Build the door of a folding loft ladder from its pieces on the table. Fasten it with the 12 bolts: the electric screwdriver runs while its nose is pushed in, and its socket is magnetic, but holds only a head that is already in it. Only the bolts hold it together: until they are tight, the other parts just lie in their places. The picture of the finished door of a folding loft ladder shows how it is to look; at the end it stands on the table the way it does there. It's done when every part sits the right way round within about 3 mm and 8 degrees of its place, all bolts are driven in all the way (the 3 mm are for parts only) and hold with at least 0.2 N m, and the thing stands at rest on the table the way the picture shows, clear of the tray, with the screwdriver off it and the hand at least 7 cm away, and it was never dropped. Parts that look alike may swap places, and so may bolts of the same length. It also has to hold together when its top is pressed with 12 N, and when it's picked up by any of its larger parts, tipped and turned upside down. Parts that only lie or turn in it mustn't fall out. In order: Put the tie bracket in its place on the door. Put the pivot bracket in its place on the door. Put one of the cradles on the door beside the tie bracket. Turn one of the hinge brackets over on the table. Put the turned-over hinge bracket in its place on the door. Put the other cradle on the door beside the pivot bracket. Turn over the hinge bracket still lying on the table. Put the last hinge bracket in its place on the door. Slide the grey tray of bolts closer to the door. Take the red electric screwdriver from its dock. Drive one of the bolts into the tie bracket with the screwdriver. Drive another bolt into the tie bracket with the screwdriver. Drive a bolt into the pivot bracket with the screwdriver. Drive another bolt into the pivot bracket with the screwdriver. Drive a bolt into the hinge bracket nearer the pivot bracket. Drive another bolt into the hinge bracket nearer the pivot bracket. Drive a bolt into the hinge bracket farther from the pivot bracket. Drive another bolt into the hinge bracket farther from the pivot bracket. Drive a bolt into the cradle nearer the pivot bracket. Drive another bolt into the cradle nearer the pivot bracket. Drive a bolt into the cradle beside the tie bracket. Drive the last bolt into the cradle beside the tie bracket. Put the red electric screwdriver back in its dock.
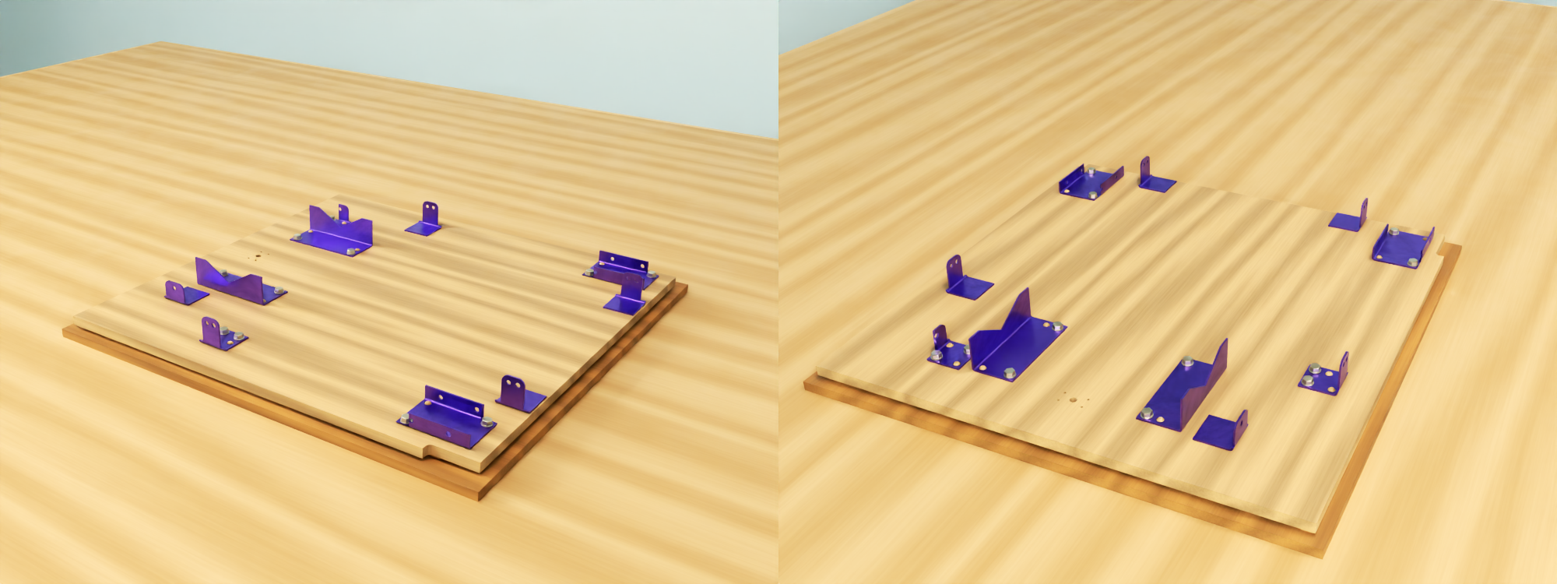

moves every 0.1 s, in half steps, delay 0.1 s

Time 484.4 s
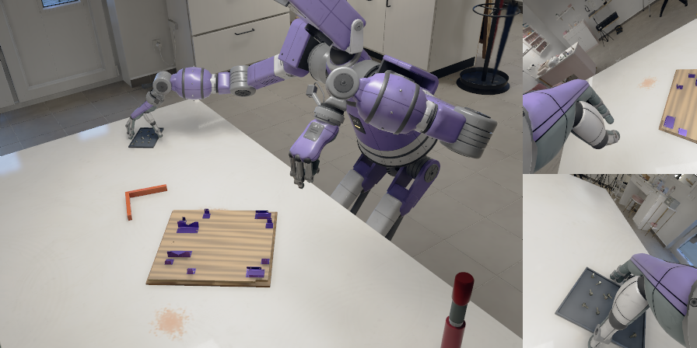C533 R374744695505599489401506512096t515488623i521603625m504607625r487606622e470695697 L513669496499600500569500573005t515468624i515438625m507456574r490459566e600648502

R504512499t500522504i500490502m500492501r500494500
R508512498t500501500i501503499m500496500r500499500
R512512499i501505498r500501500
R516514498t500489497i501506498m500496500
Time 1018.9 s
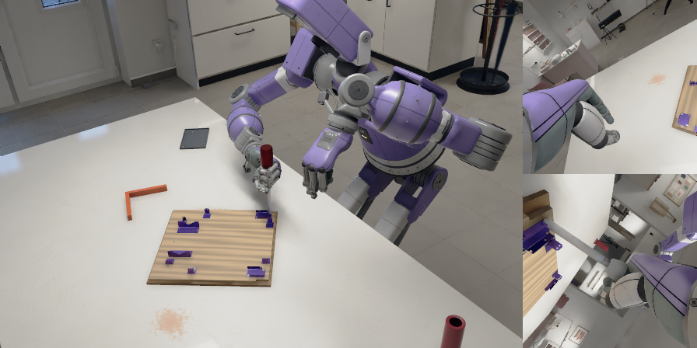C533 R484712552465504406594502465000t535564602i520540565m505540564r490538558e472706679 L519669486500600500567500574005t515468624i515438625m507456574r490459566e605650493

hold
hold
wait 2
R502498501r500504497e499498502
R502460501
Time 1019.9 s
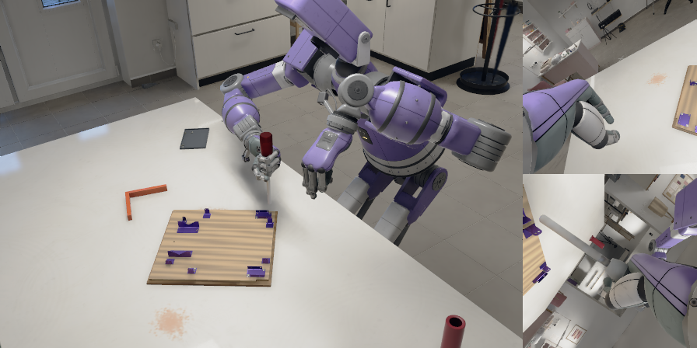C533 R484701553465503406594503465000t535564602i521540565m506540564r490538558e465696679 L519669486500600500567500574005t515468624i515438625m507456574r490459566e605651493

R500486498
R500492500
hold
hold
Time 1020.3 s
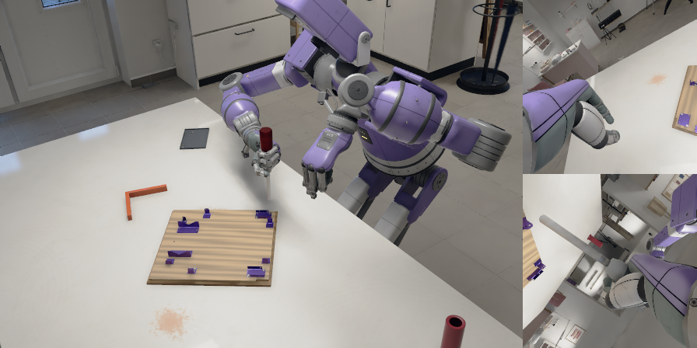C533 R484698552465503406594503466000t535564602i521540565m506540564r490538558e465695678 L519669486500600500567500574005t515468624i515438625m507456574r490459566e605650493

Rr499504497
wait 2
R498498500
R486490503497504497500
R457470508488516491500i500507494e512506518
R416448519476530485500m499508495
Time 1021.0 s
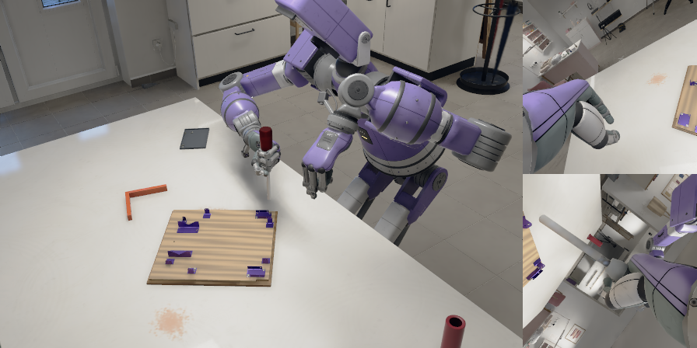C533 R483697553465502406594502465000t535564602i521540565m506540564r490538558e465695679 L519669486500600500567500574005t515468624i515438625m507456574r490459566e605651493

R379432536467542481500
R355428556463552482500
R350436572465558483500e529498547
R371454573475552487500m500508495
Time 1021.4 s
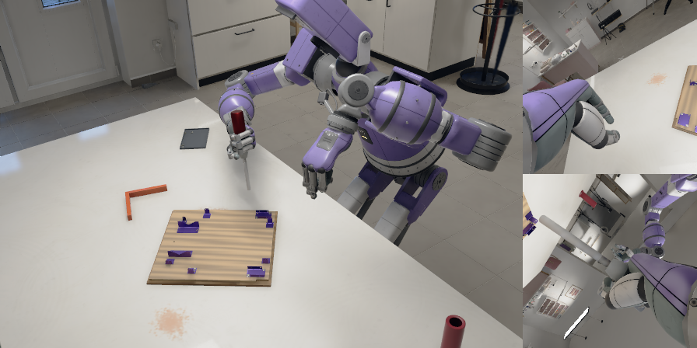C533 R460684560441489420580480443000t535564602i520540565m505540564r490538559e469695687 L519669486500600500567500574005t515468624i515438625m507456574r490459566e605650493

R416474554484536493500i501506493
R461486527491518498500
R488496509
R498500500500502500500m501508495
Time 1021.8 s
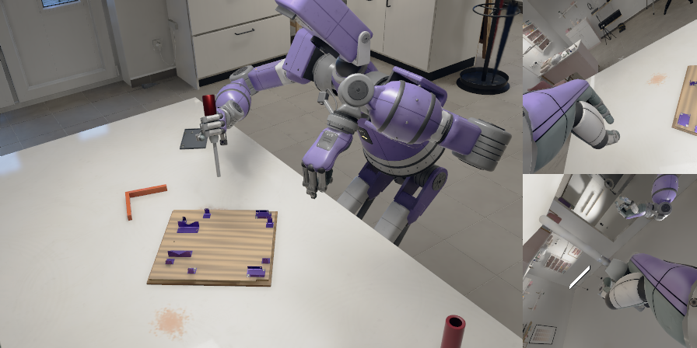C533 R440677572421484440561467428000t535564602i520540565m505540564r490538559e473694692 L519669486500600500567500574005t515468624i515438625m507456574r490459566e605650493

hold
hold
R499500502
R485500514501506498500e506500509
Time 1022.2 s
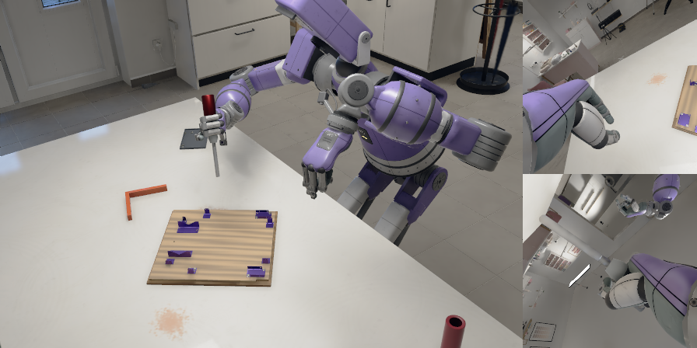C533 R440677572421483441561467428000t535564602i520540565m506540564r490538559e473694692 L519669486500600500567500574005t515468624i515438625m507456574r490459566e605650493

R451500544501522494500
R411502584500538490500e522470542
R386502619497552486500r500504496
R383502634497558486500e528454551
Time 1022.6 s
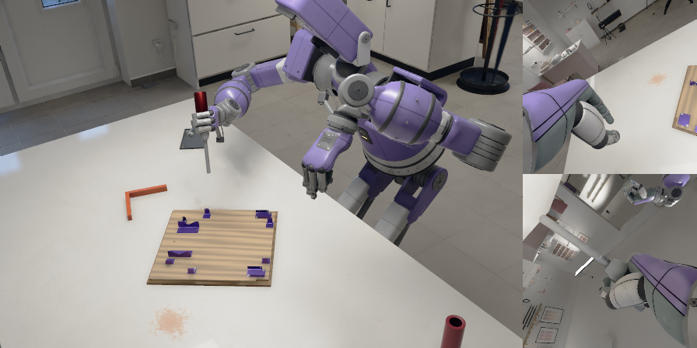C533 R430677581413486453549465420000t535564602i520540565m506540564r490538559e475692697 L519669486500600500567500574005t515468624i515438625m507456574r490459566e605650493

R393496640495560487500
R413494629495556487500e520456534
R435490608496546491500m499508495
R457496573496532493500r500504497
